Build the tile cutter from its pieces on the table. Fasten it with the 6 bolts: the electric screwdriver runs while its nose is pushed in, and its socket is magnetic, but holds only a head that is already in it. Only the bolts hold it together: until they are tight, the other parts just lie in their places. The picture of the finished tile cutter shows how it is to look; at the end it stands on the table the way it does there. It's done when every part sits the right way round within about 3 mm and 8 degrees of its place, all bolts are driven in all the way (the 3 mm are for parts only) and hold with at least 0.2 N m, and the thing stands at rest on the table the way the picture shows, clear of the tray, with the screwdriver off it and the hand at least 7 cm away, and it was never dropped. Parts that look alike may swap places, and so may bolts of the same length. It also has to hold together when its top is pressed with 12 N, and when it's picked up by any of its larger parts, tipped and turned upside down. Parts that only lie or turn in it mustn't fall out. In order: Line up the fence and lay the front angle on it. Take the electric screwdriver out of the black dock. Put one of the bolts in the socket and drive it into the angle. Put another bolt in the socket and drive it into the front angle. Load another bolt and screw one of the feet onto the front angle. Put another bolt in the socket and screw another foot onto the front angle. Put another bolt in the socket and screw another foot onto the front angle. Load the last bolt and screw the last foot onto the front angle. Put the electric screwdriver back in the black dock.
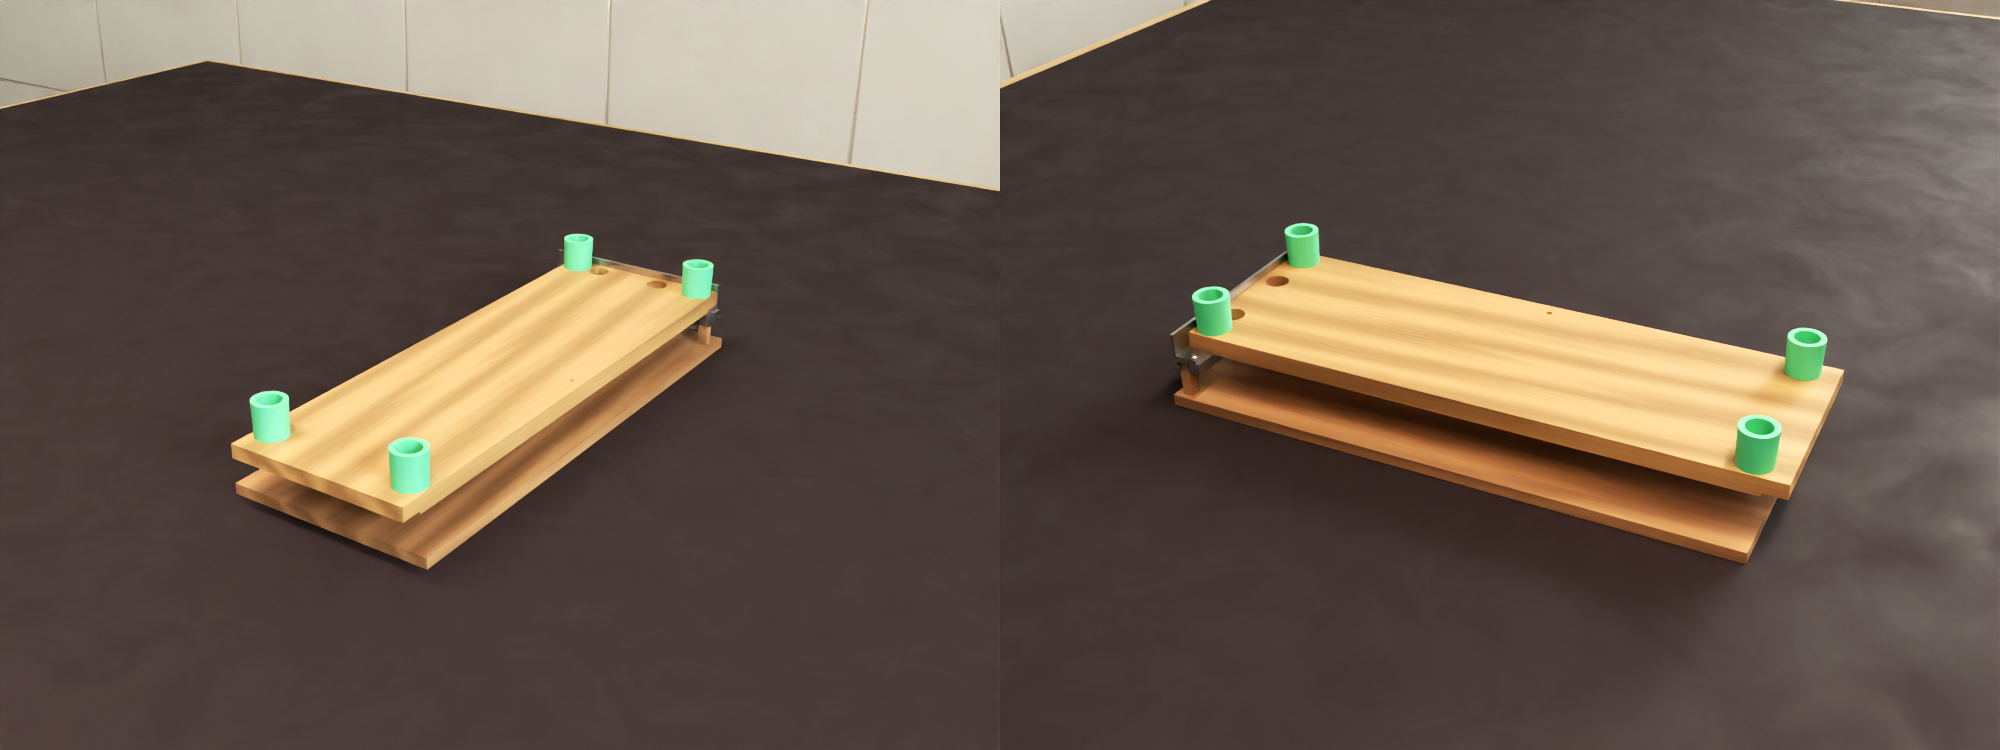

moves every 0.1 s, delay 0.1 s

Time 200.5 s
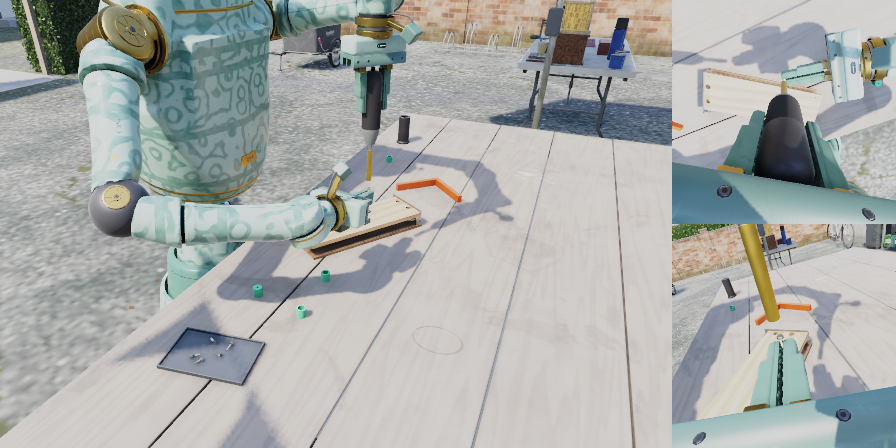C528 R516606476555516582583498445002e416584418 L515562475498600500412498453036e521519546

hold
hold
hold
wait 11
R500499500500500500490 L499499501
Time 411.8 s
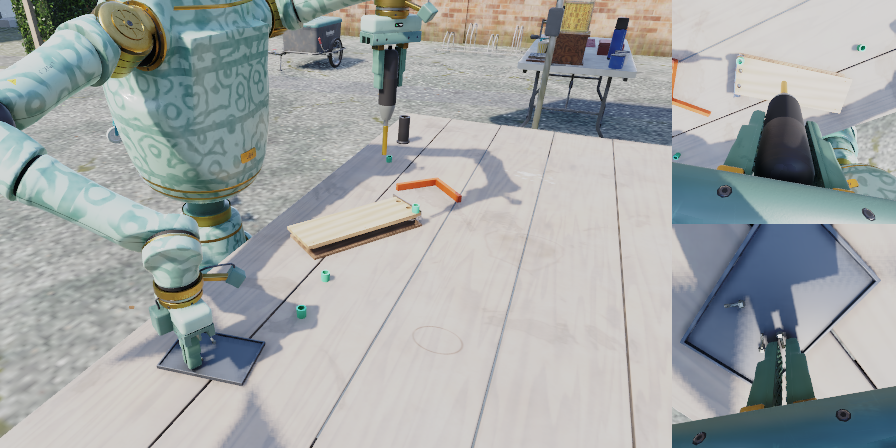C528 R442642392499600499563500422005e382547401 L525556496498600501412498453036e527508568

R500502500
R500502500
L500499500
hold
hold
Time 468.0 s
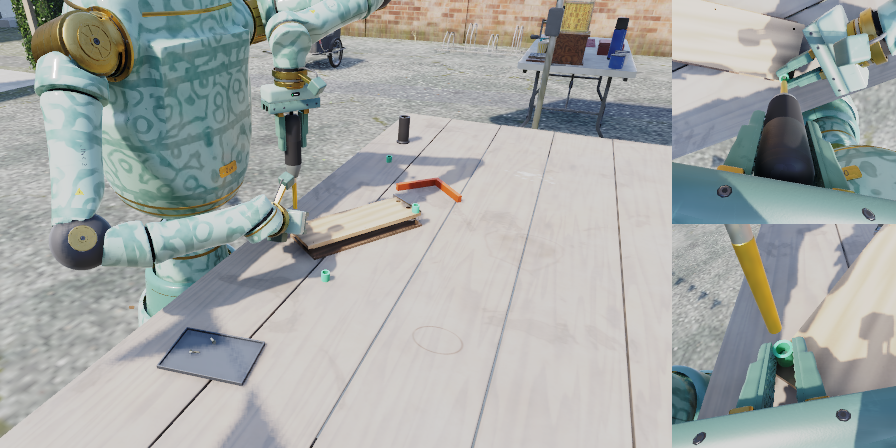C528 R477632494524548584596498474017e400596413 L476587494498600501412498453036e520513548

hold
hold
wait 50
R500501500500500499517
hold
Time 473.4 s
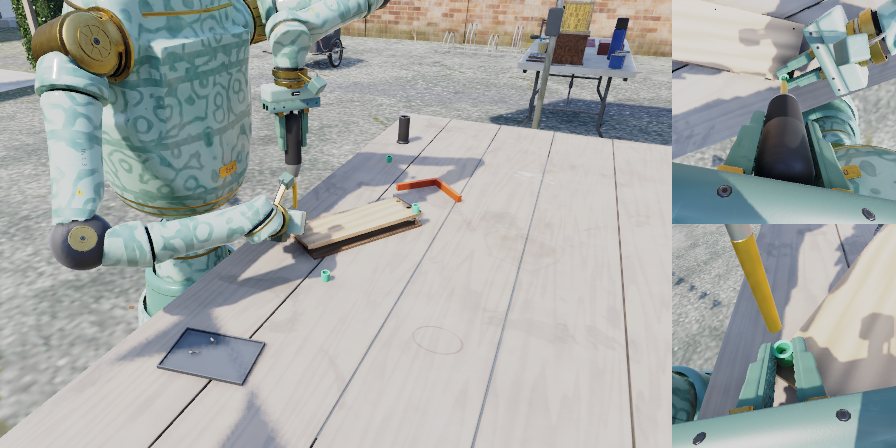C528 R477632494524548585597498474020e400596413 L476587494498600501412498453036e520513548

hold
hold
R499499500 L500497501
R499496499 L501495504
R498491496 L502491508
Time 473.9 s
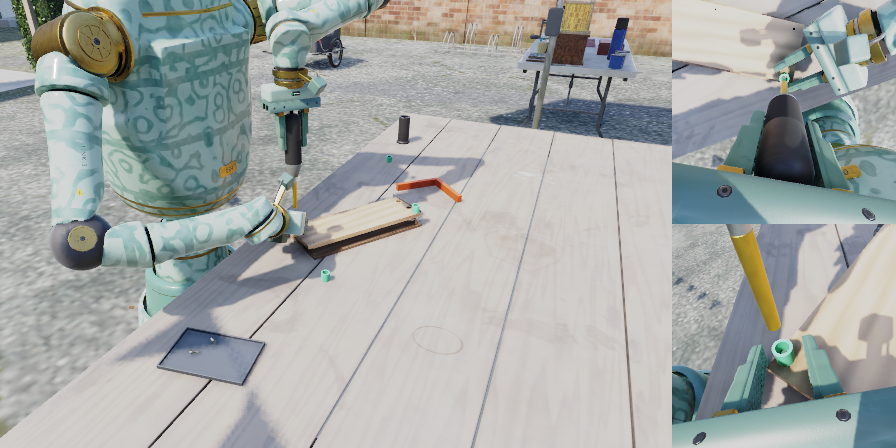C528 R477632494524547585596497474034e400596413 L476587494498600501412498453036e520512549

R497484492499500499500 L505486513
R494482484496498497503 L509482513
R491486475491494493500 L513479507
R488492466486490488492 L517478498
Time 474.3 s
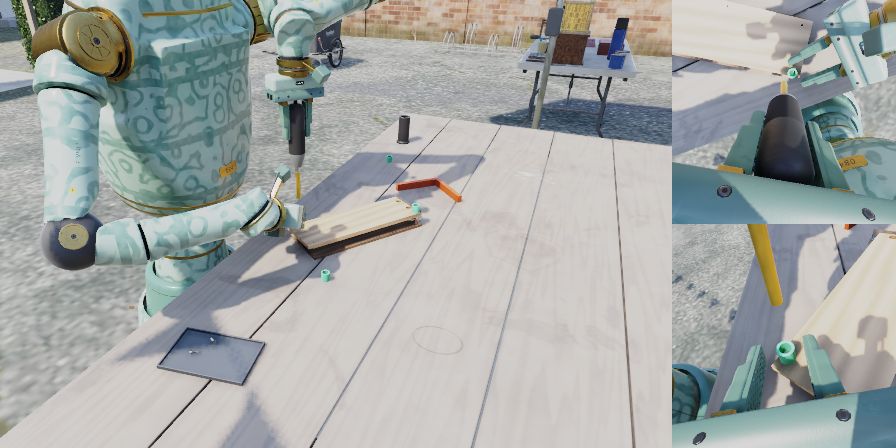C528 R475627490525549584597494475037e399593409 L478582498497600501412498453036e520509555

R485497458481485484500 L521477490
R483501452478482483496 L523477486500500499500
R481503450477480483500 L523476485
R481503450477478484497e485474481 L523476485e498495499
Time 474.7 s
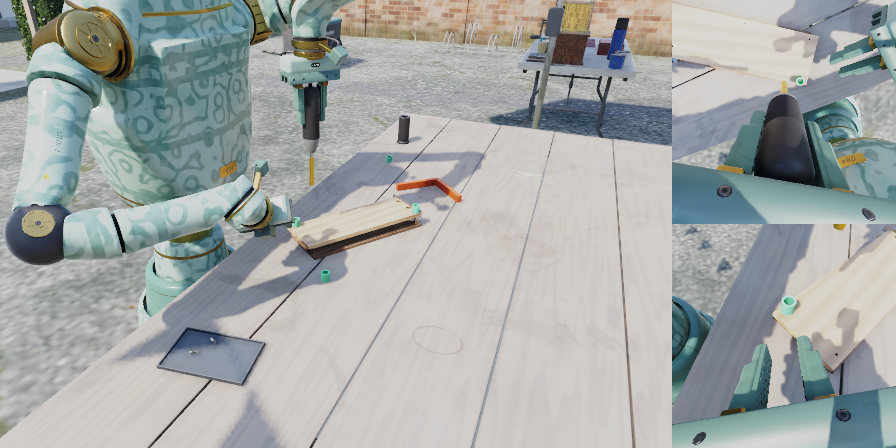C528 R470625473521565573595470498025e395583398 L487573495497600501412498453036e519505559

R481503450477476485500 L523477486
R481503449478475487497 L523478486
R481502449478474489500 L522477486
R481502449478473490497 L522477486
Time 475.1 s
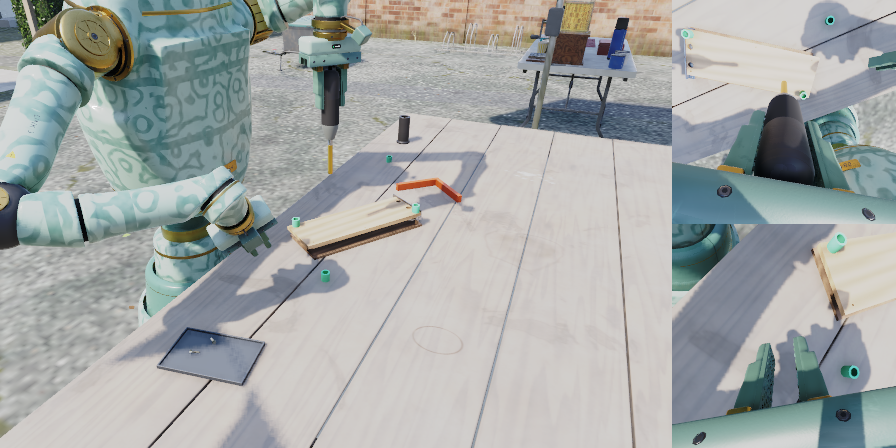C528 R462625451517582555580456541019e388572390 L497563489498600501412498453036e518502558

R482501449479473492500 L523477486
R482501449480472494497 L523477486
R481501448480470496500 L523476486
R480501447480470497497 L522478487
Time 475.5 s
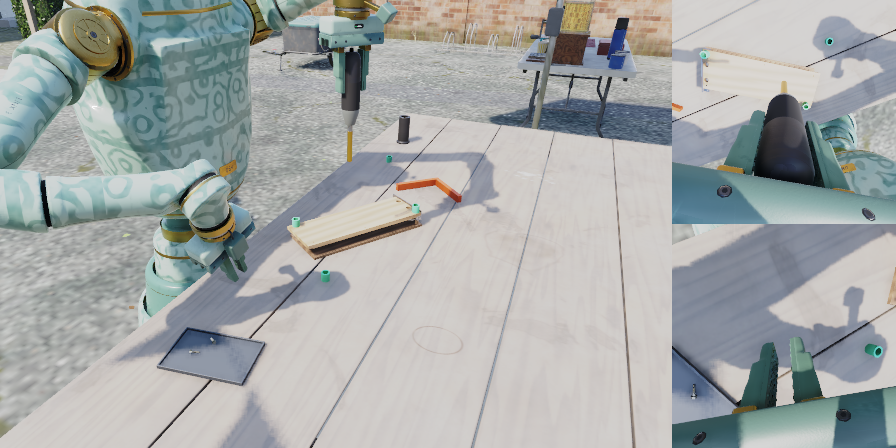C528 R455625430510594533550466580013e382561385 L507554483497600501412498453036e516499554

R481500448481470499500 L519483489
R482502452483472501500 L514491491
R485507460486477502500 L509502495
R489514472490484502500 L504512498
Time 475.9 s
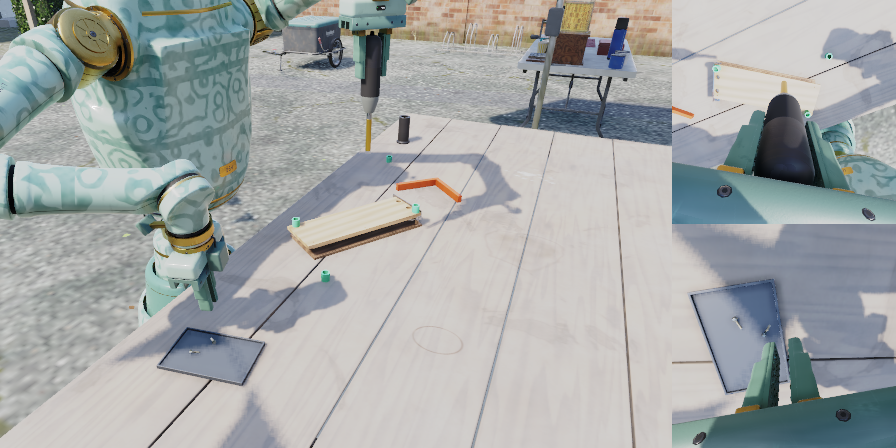C528 R448625410504599512514487598010e377553383 L515547478498600501412498453036e514497550

R493521485494491502500 L501517499
R497523494497496501503 L500516500
R499518499 L499512500
R500511501500500500496 L499506500
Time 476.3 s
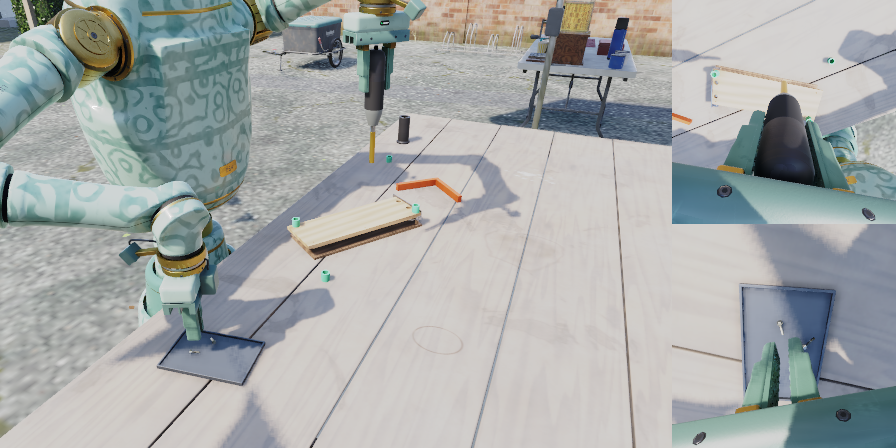C528 R444634400500600500493500600013e377555384 L517554477498600501412499453036e516501549

L499502501
hold
hold
hold
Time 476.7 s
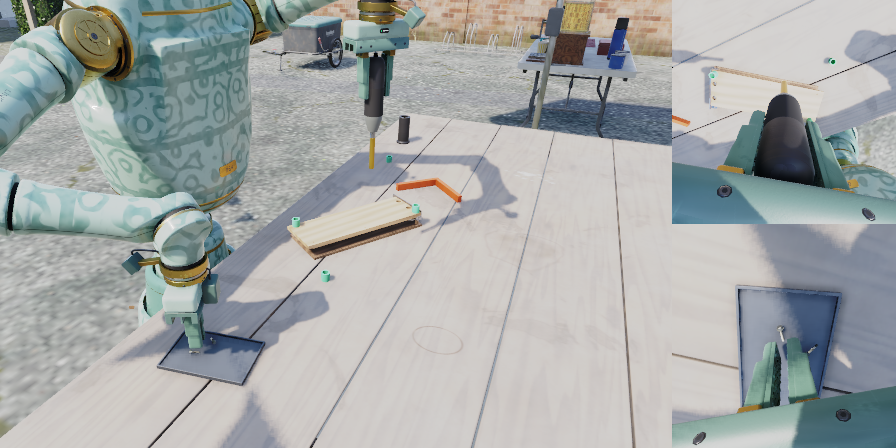C528 R445637400500600500493500600008e377557384 L517556477498600501412499453036e517503549

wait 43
R500501500
R500504500
R499507500500500499500
R499509499
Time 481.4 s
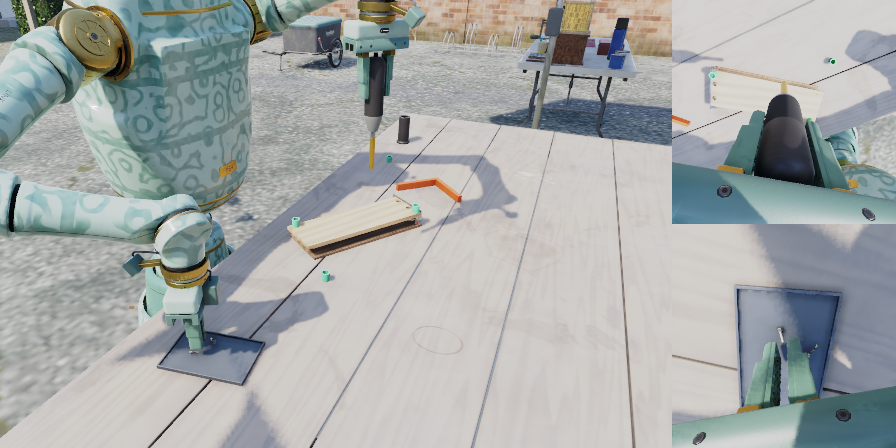C528 R445638400500600500493500600008e378557385 L517556477498600501412499453036e517503549

R500510499
R500509500
R500506500
R500504500
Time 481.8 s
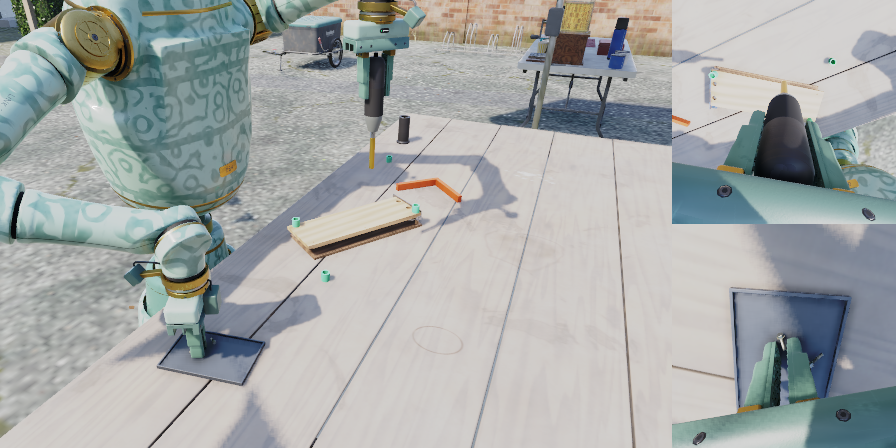C528 R445642400501600500493500600008e378559385 L517556477498600501412499453036e517503549

hold
hold
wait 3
R500502500500501500497
hold
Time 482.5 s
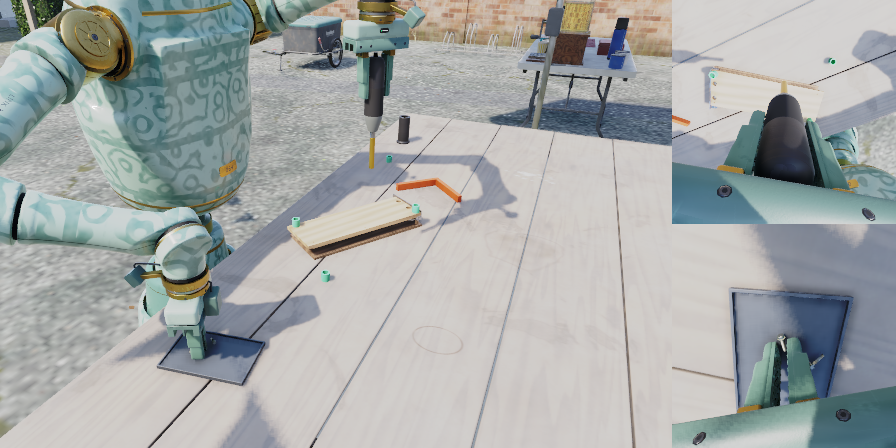C528 R445642400501600500493500600008e378560385 L516556477498600501412499453036e517503549

R499502500500500500497
hold
hold
R499502500500500500507
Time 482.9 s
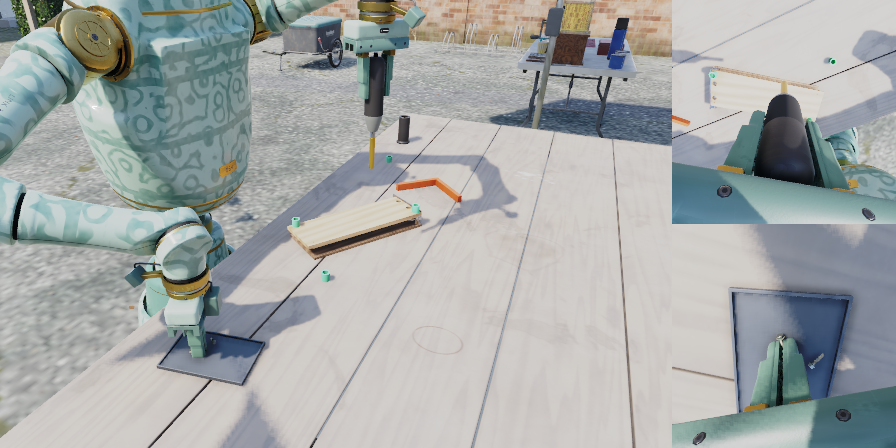C528 R445642400501600500494500600001e378560385 L517556477498600501412499453036e517503549

hold
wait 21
R499500500
R499495501
R499487501
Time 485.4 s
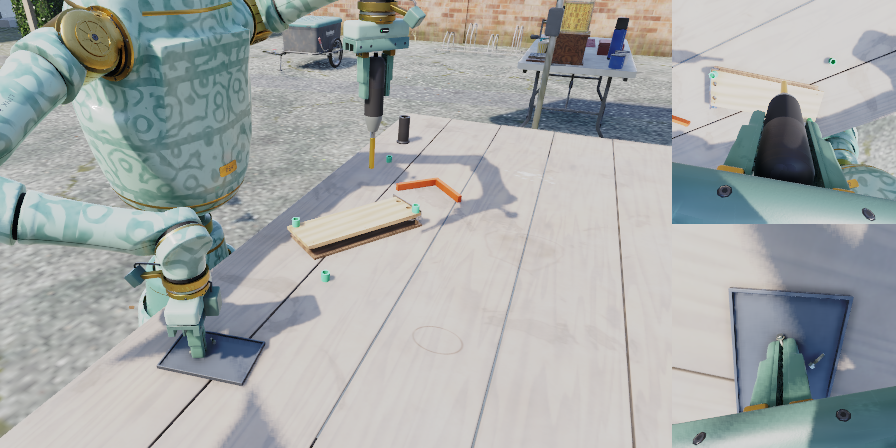C528 R445642400501600500494500600002e378560385 L517556477498600501412499453036e517503549

R500477501
R503472503501503499500
R509473508505509497500
R516477515509516495500
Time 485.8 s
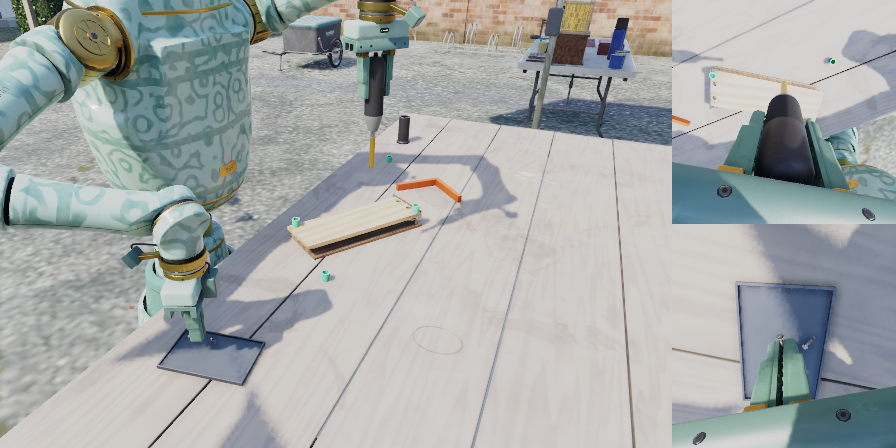C528 R446633401502600501497499600002e377556384 L517556477498600501412499453036e517503549

R525483523515524494500
R531487529520530494500
R535488531522532494500
R536488533524532496500
